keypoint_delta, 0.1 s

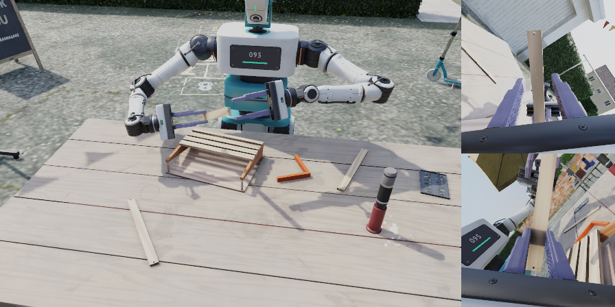R -98 659 1215, 99 -12 6, 14 86 -49, 25. L 23 570 1106, -95 7 -31, -19 -91 38, 48. Base. Camera 875, 0 56 83, 100 0 0

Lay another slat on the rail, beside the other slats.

R498506508498498494498481505 L484501490505487496504482484
